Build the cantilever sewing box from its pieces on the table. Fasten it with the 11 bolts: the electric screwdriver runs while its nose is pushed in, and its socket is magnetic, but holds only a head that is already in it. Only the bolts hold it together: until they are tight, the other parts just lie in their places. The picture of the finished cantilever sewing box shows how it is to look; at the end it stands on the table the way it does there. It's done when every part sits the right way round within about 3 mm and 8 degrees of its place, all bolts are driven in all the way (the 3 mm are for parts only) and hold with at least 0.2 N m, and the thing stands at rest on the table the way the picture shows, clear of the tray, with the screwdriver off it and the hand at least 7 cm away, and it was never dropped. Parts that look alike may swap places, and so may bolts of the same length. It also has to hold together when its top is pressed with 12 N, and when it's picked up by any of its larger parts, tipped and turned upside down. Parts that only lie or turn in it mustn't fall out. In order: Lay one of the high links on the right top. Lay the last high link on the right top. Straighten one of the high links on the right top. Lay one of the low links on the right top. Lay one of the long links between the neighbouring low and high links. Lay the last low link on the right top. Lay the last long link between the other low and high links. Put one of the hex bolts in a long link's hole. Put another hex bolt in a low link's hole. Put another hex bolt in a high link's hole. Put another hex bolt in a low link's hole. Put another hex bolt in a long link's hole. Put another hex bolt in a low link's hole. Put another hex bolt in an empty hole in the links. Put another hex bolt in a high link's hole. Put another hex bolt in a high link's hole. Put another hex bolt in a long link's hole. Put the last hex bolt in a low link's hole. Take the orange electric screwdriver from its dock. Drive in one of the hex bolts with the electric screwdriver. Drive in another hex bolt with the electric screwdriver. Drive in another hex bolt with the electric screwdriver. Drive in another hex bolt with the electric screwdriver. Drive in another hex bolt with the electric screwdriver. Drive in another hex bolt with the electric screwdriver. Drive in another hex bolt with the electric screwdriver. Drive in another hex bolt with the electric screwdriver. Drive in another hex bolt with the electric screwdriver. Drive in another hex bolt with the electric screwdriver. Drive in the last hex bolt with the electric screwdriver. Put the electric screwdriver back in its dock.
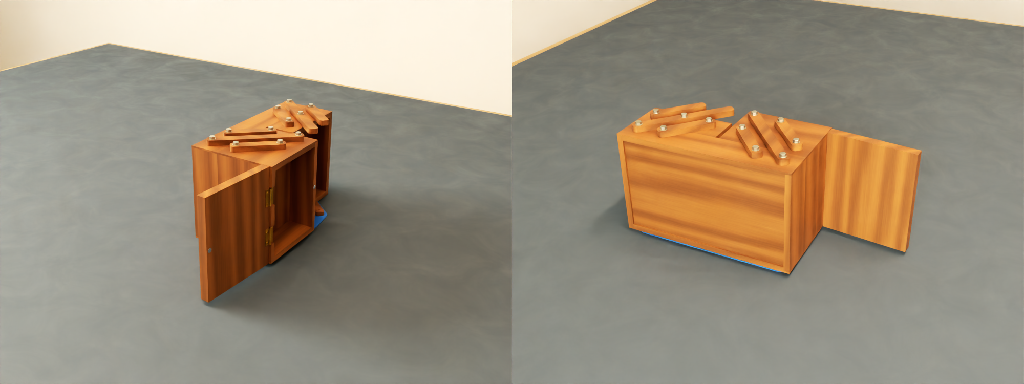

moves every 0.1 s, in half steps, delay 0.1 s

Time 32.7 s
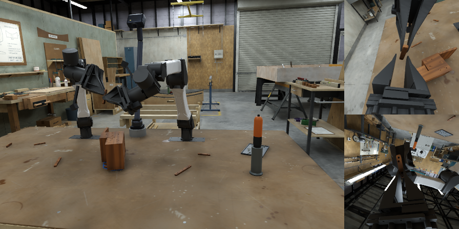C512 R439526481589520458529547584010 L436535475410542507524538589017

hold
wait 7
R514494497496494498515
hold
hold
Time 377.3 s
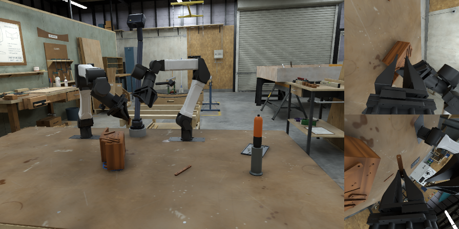C512 R452564523573567514539442571010 L477552516487574434446439441020

L511518515542502502500
L505516514542502506500
L503514514539500510500
L499510512539496516500
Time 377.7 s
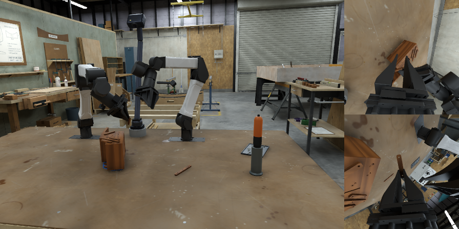C512 R452564523573567514539442571010 L479554516487584447450449431020

L495504508538490522500
L490498501536486527500
L487492493531482531500
L478484480527480537500
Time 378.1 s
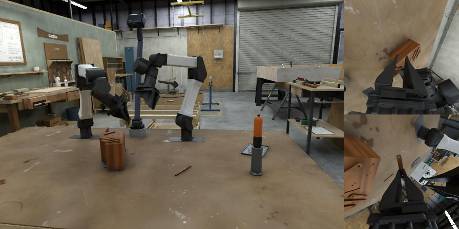C512 R452564523573567514539442571010 L479553515481589459461455419020

R500496502 L471478467520478542500
R480488502493498507500 L466472459516476546500
R453478504484494517500 L462466450512474547500
R426472515473480534500 L459460444507474549500
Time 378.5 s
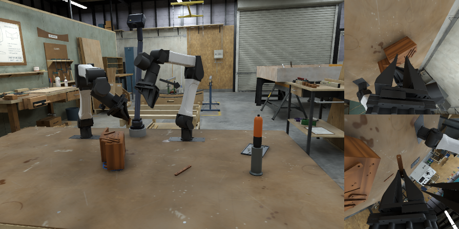C512 R451565523572568514540443572010 L478551511473589463476457413020

R405462527459464548500 L458456438505472551500
R406442519439450553500 L458454432503472551500
R417428508423440551500 L459452428501474550500
R433422506419436547500 L459450424499474552500
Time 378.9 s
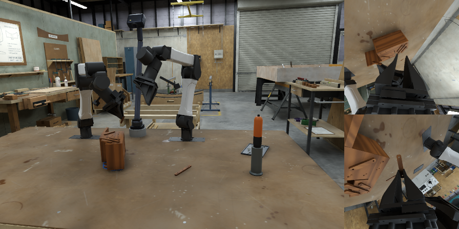C512 R442559524555583508534469589010 L474546502460583460498456410020

R445424503420436539500 L459446422499476552500
R449442487424438539500 L455446420499478554500
R447468467427438545500 L452446415499480554500
R463496442429432556500 L444450414501484556500
